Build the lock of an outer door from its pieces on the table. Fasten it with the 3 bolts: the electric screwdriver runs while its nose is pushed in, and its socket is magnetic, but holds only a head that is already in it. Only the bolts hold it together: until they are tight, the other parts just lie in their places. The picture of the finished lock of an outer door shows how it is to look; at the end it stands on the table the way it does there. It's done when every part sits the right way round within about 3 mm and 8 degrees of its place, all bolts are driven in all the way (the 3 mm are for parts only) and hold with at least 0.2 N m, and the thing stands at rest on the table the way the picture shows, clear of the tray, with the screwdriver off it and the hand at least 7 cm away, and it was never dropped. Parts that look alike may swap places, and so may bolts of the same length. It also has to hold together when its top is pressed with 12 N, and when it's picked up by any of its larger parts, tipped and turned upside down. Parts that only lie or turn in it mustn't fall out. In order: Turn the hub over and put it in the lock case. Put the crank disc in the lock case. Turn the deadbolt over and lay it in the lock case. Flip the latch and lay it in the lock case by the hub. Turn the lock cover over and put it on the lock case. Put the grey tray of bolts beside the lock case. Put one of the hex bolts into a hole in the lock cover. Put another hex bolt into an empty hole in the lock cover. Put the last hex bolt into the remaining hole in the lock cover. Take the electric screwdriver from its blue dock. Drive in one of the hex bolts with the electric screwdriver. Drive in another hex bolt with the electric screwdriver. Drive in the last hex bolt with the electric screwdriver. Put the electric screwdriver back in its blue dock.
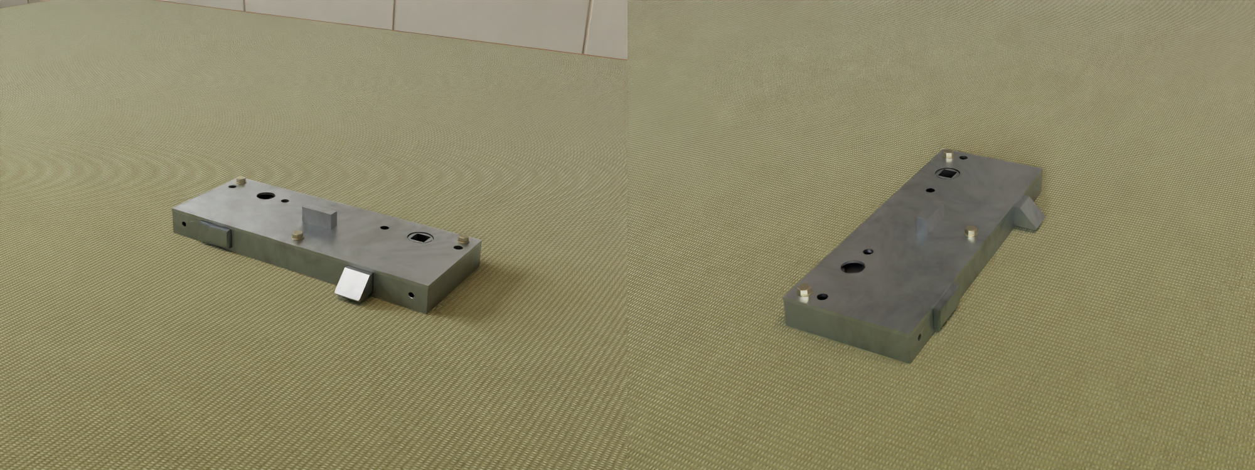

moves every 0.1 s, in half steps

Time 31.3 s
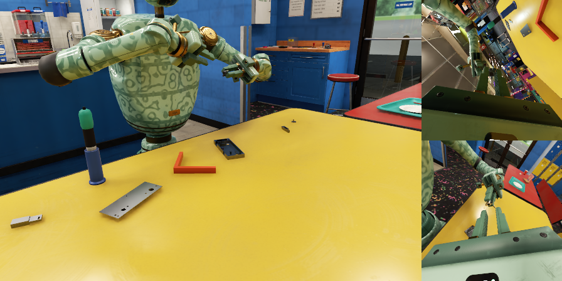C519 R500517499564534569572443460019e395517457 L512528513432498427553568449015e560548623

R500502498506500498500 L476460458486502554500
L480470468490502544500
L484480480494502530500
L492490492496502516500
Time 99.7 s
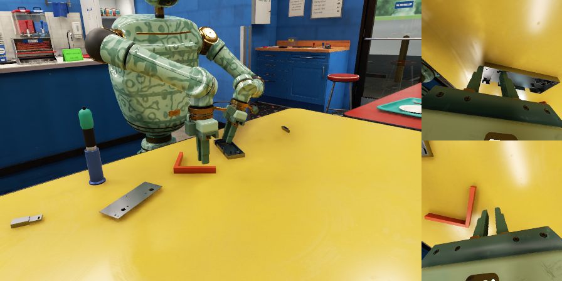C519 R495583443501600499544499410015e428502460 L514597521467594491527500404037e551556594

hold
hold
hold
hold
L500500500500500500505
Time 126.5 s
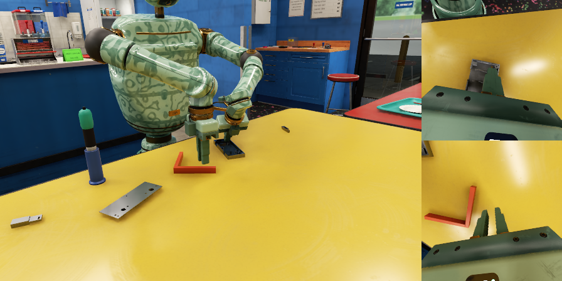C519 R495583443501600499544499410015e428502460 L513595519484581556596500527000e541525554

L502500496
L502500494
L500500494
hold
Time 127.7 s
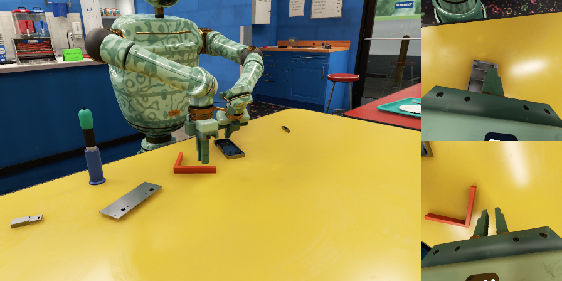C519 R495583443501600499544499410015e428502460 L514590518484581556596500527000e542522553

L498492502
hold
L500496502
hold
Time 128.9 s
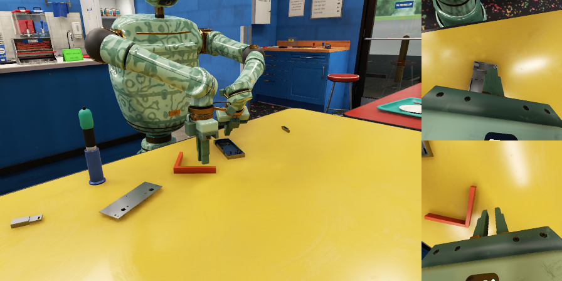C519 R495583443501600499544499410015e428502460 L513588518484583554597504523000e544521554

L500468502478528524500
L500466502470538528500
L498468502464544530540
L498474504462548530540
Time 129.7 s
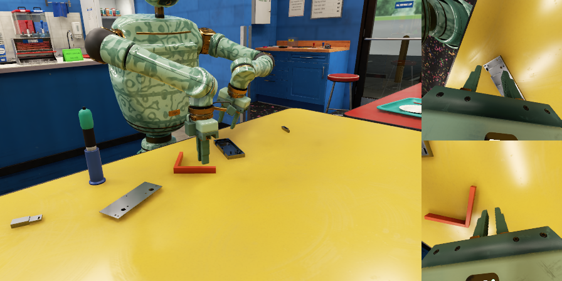C519 R495583443501600499544499410015e428502460 L513580519474594521578533447045e557529572

L498512502458550516500
L498522502458552512500
L500530502456552510500
L500536504458548506500
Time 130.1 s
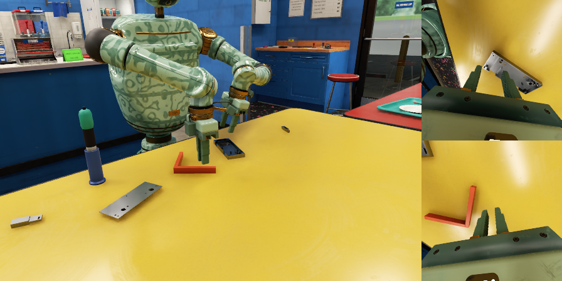C519 R495583443501600499544499410015e428502460 L513585520470595501549517414045e557542583

L500536504462544504500
L500530502472534502500e480550538
L498522500480522500500
L498512500490512500500
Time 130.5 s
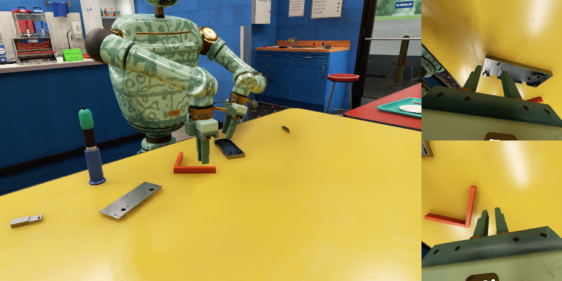C519 R495583443501600499544499410015e428502460 L514591520468594490529500404045e554553592

L500504500496504500500
hold
L498500502
hold
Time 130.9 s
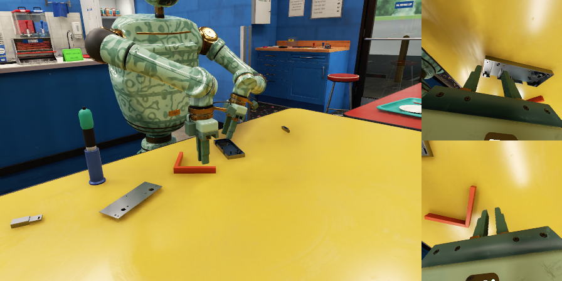C519 R495583443501600499544499410015e428502460 L514592520467594490528499404045e553553593

hold
hold
L500498500
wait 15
L500502500
hold
L498506502
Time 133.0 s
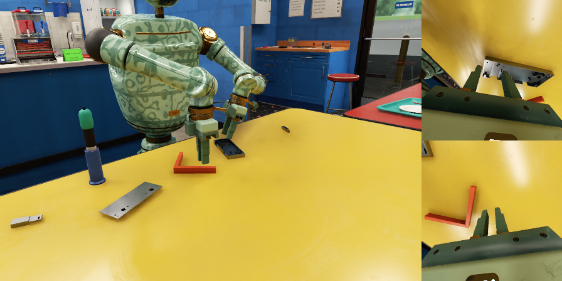C519 R495583443501600499544499410015e428502460 L514592520467594490528499404045e553553593

L498510502
L498514502
L498516502
L498516502
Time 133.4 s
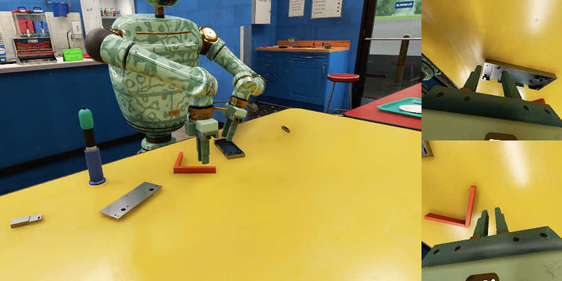C519 R495583443501600499544499410015e428502460 L513595520467594490528499404045e552555593

L500512500
L500506500
L498504502
L498502502
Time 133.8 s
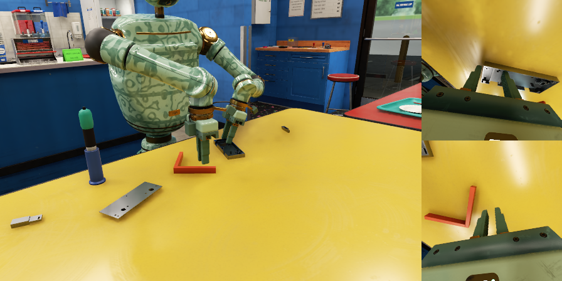C519 R495583443501600499544499410015e428502460 L513597520467594490528499404045e551556594

hold
L500500500500500500496
hold
L500498500500500500496
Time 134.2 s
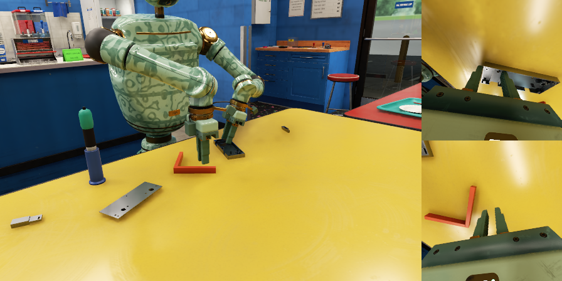C519 R495583443501600499544499410015e428502460 L513597520467594490528499404041e551556594

hold
hold
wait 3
L498500500500500500505
hold
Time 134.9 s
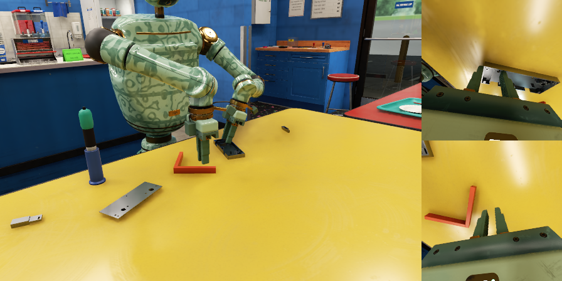C519 R495583443501600499544499410015e428502460 L513597520467594490528500404042e551556594

hold
L500496502
L500492502
L500484500
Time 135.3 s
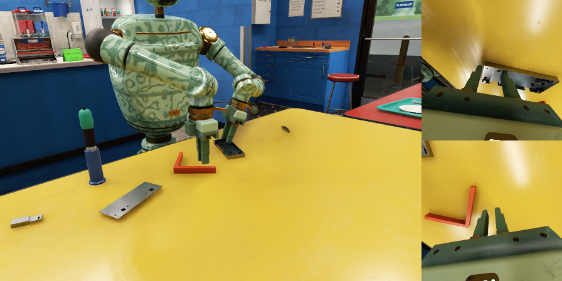C519 R495583443501600499544499410015e428502460 L513596520467594490528500404042e552556594

L500478500
L500476500
L500476502
L500480502
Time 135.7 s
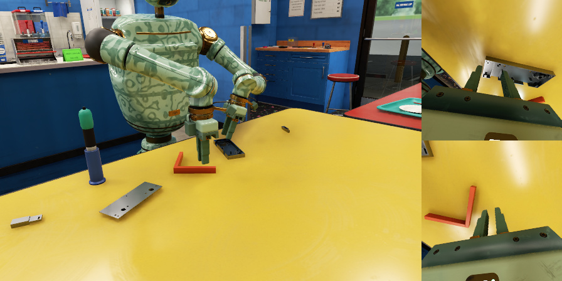C519 R495583443501600499544499410015e428502460 L513592520467594490528500404042e553553593

L500486500
L498492500
hold
hold
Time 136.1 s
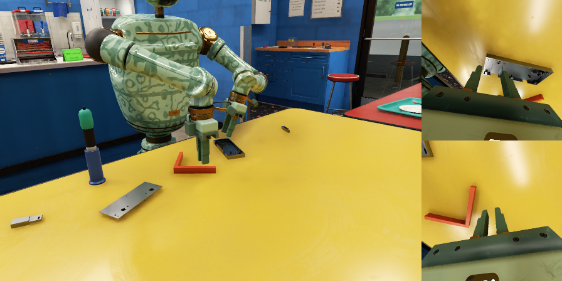C519 R495583443501600499544499410015e428502460 L513590520467594490528500404042e554552592

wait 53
R496498500500502500500
R488494496500512500500
R472492490500526500500
R452488480500542500500
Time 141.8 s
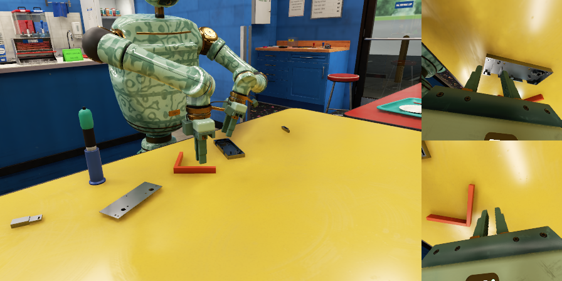C519 R492583442501600499535499406015e425502459 L513590520467594490528500404042e554552592

R434486472500558500500
R426484468500570500500
R422486466502576500519
R418490464502576500500
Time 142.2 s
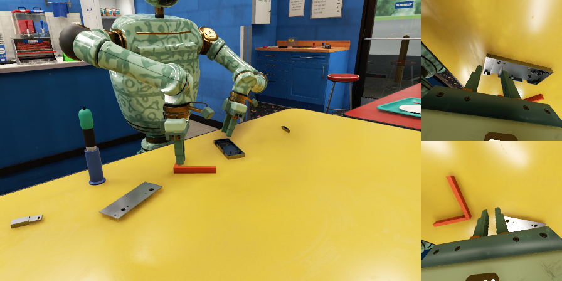C519 R477580435501600499487499401027e411500457 L513590520467594490528500404042e554552592

R414494464500576502500
R414496464500576502500
R416498464500576500500
R418500466500576500500
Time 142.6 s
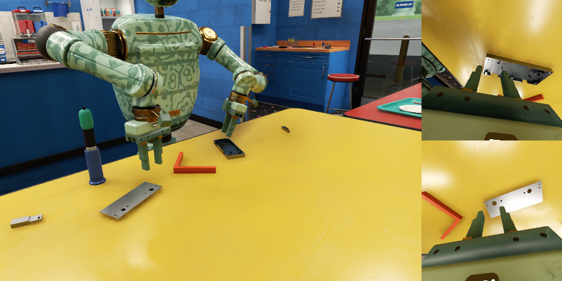C519 R459579427500600499436499423034e396500456 L513590520467594490528500404042e554552592

R418502466500576500500
R418504466500576502500
R416508464502576502500
R414508464500576500500
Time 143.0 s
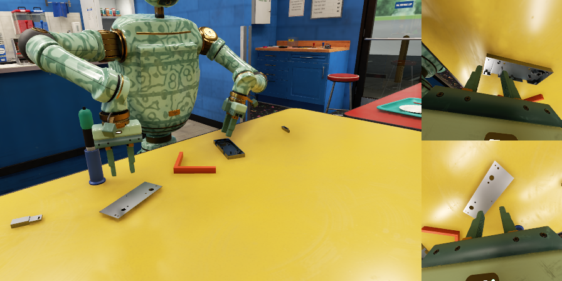C519 R441580419499600500405499470034e384502458 L513590520467594490528500404042e554552592

R414508464500576500500e454504512
R416508464500576502500
R418510464500576502500
R418514464500576500500
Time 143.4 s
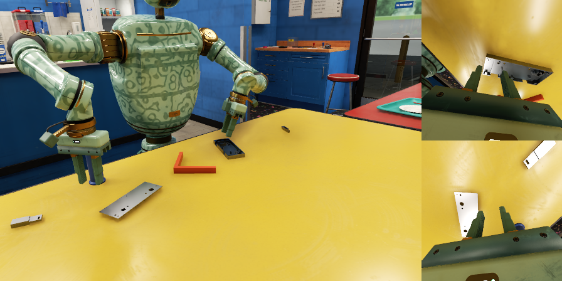C519 R423582411499600500403499526034e375504461 L513590520467594490528500404042e555552592

R418518466500576500500
R420518468500576500500
R422520468500574502500
R424524468500570502500
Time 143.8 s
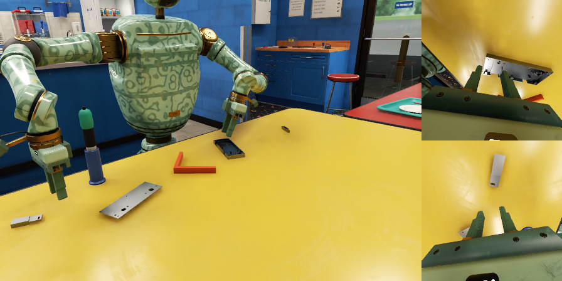C519 R405586404499600501432499574034e370507463 L513590520467594490528500404042e555552592

R436524472500560500500
R454518480498544500500
R472510488498526502500
R486502494500512502500
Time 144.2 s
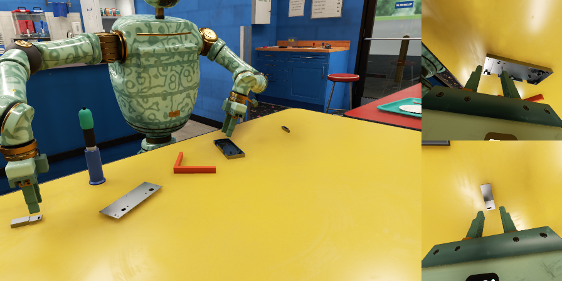C519 R394591399499600501461499592034e371510463 L513590520467594490528500404042e555552592

hold
hold
hold
R500500502
hold
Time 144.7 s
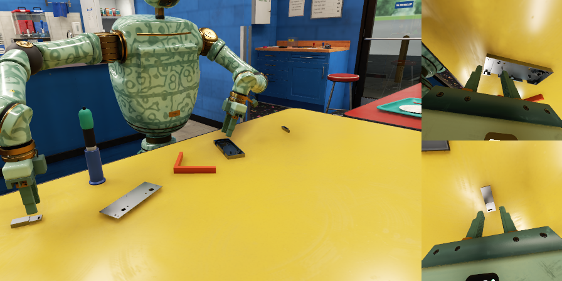C519 R394591399499600501462498593034e371510463 L513590520467594490528500404042e555552592

hold
hold
hold
hold
R500498500
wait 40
R498500500
R496502500
R496504498
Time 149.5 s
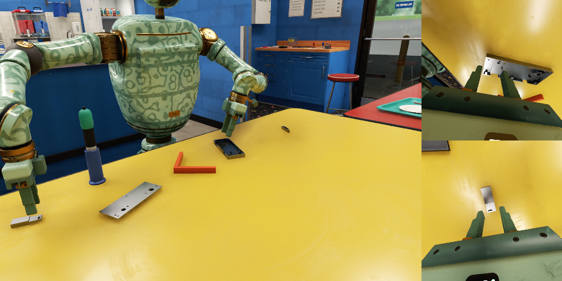C519 R393591399499600501462498593034e371510463 L513590520467594490528500404042e555552592

R494506496
R494508496
R494506498
hold
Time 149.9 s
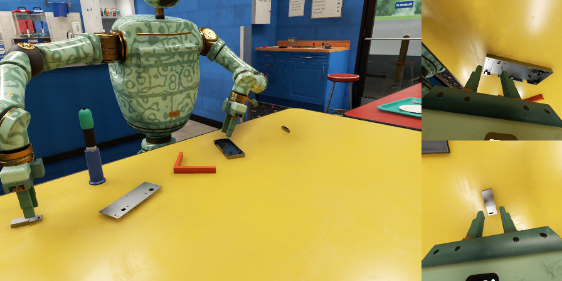C519 R392593398499600502462498593034e372511462 L513590520467594490528500404042e555552592

R498500500498500500500
hold
hold
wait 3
R500500500
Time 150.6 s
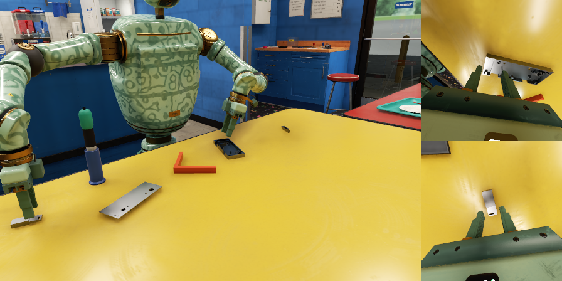C519 R392593398499600501462499593034e372511462 L513590520467594490528500404042e555552592

R500504500
R500508500
R500510502
R500508502
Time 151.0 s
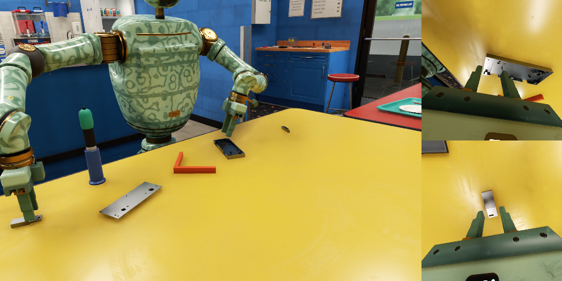C519 R392595398499600501462499593034e372512462 L513590520467594490528500404042e555552592

R500508500
R500508500
R500508502
R500508502
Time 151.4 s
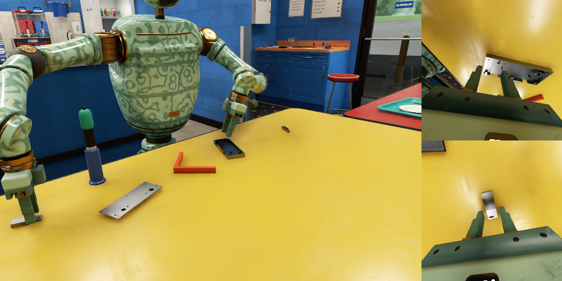C519 R392597398499600501462499593034e373513462 L513590520467594490528500404042e555552592

R500508502
R500506500
hold
R500500500
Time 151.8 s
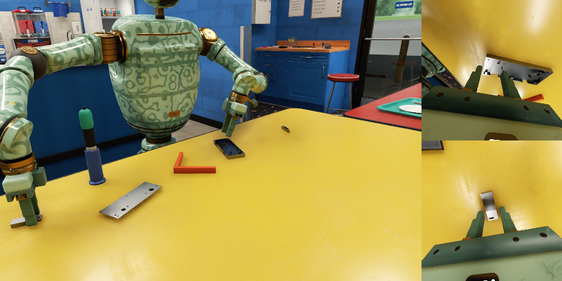C519 R392598398499600501462499593034e374513462 L513590520467594490528500404042e555552592

R500500502500500500497
hold
R498500500500500500497
hold
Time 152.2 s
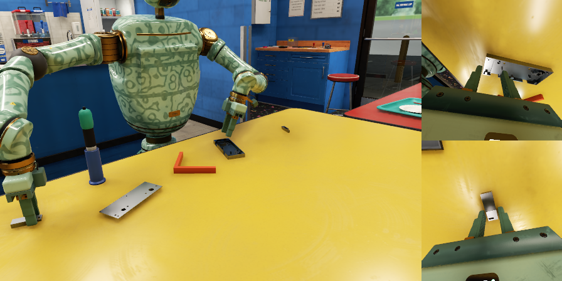C519 R392598398499600501462499593028e374514462 L513590520467594490528500404042e555552592

R500498500500500498497
R500498502
R500498502500500500497
hold
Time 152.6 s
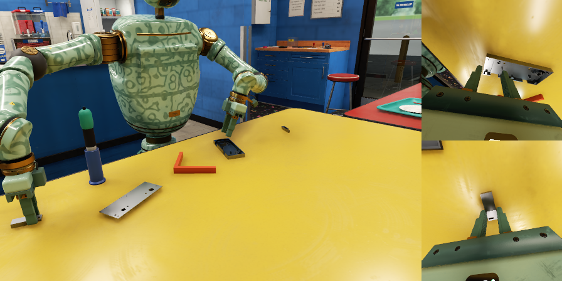C519 R392598398500600501462499593022e374514462 L513590520467594490528500404042e555552592

R500498500500500500497
hold
R498500500500500500497
hold
R500498500
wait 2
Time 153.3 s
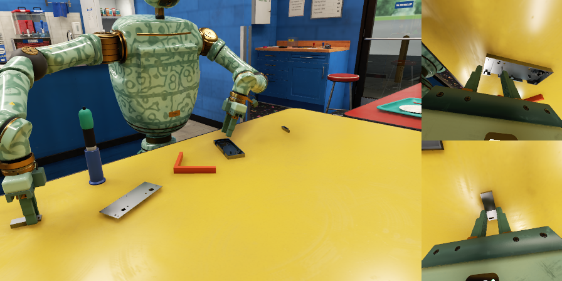C519 R392598398500600501462499593022e374514462 L513590520467594490528500404042e555552592

R500498502
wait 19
R500496500500500500490
R500490500
R502480502500498498500
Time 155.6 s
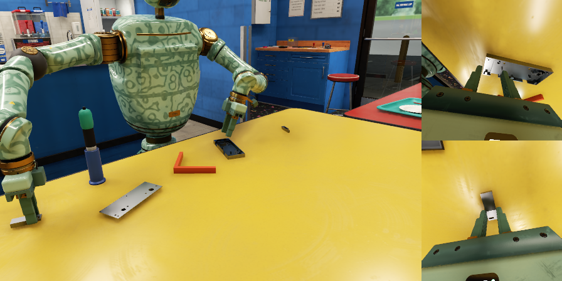C519 R392597398500600501462499593021e374513462 L513590520467594490528500404042e555552592

R506466508502492498500
R518454516504482494500
R532446528508466488500
R544444540512452482500
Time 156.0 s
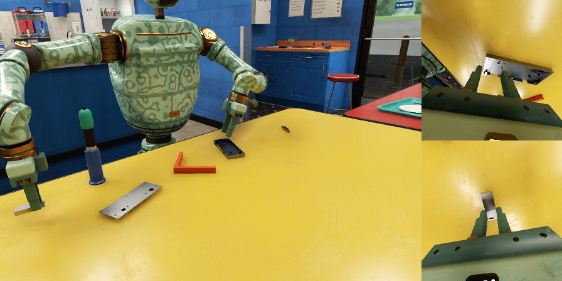C519 R396589401504600504450499586021e370509463 L513590520467594490528500404042e555552592

R554442552514444478500
R560442560512438474500
R562442564510434470500
R564442566508434466500
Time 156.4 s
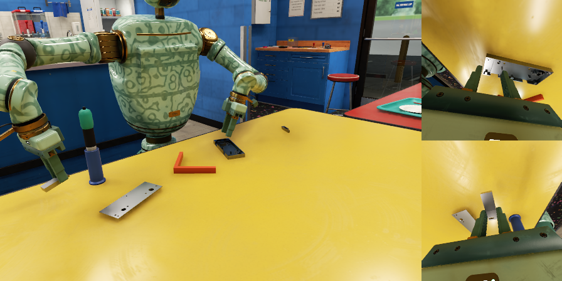C519 R409577412517597517417505556021e365506466 L513590520467594490528500404042e555552592

R568442566506434462500
R572442566504432460500 L498494498498498502500
R570442568502432456500 L494480496496496506500
R568444568498434452500 L488462490490494512500
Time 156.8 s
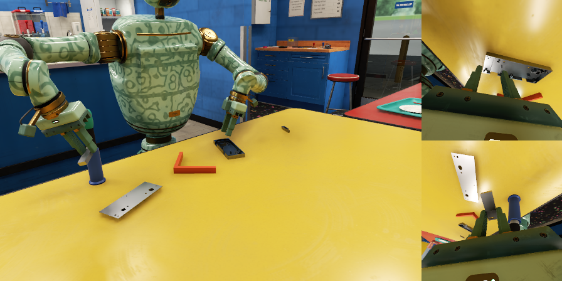C519 R424565426532589531405530512021e362505467 L513588520465593488530499404042e555552592

R568446568496438450500 L480440484484490520500
R568448566492440448500 L476424476480486528471
R570448568490442446500e500494500 L476414472478484532500
R568448568488444444500 L474408468478482536500e494512508
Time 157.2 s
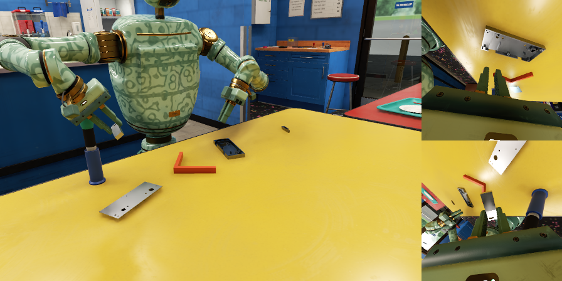C519 R439554440546577544427561470021e361505468 L508573515451583472539493408013e556552594

R568450566486448440500 L472406466476482540500
R568454564484452438500 L470406464474482542500
R568454562482454436500 L470404462474482544500
R568456564480456436500 L470402462474482548500
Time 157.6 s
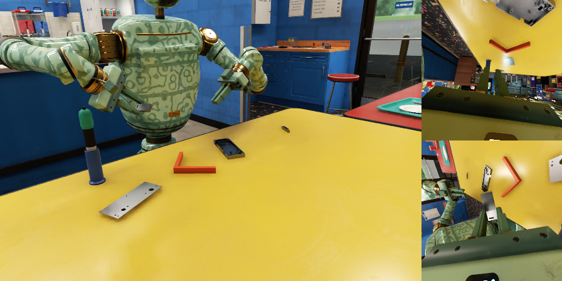C519 R453544454558560555475578442021e362506467 L502553507435559452554491416013e553555594

R568456564478460434500 L470402464474484550500e458542488
R568456564476466432500 L470406464472484550500
R566456564476470430500e516504492 L470410464472484550500
R564456564474472428500 L472418466474488550500
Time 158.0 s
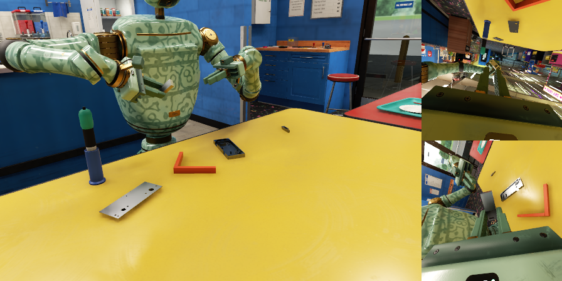C519 R467534468566540563528565429021e366507465 L496533499427523436565497424013e543564591

R564458562472476428500 L476428470476490546500
R562466560472482430500 L480446474482492538500e434542476
R558470558474486434500 L486462482486494528500
R548474550478490444500 L492478488492496518500
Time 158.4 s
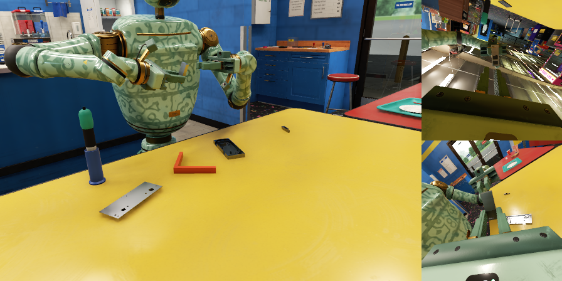C519 R480526481571519568563526427021e371511463 L491521493428494431569505428013e530571586

R534482536486494458500e522514492 L496490496496498508500
R518490520492496476500
R508496508496498490500
hold
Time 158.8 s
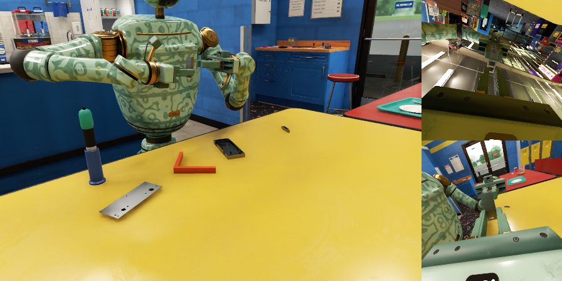C519 R484524486571510570569506428021e375513461 L491520493429490430569507428013e528572586

hold
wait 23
L498498498
L494498496
L492498494
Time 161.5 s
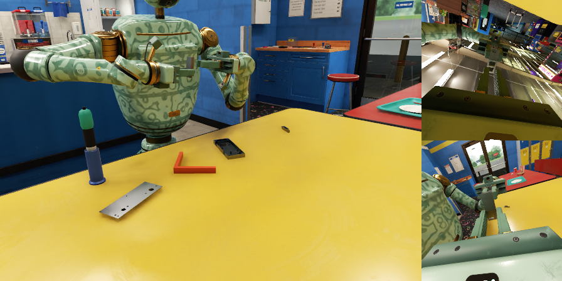C519 R484524486571510569569506428021e375513461 L490520492429490430569507428013e528572585

L490498494
L490500494498498500500
L492500492
L492498492
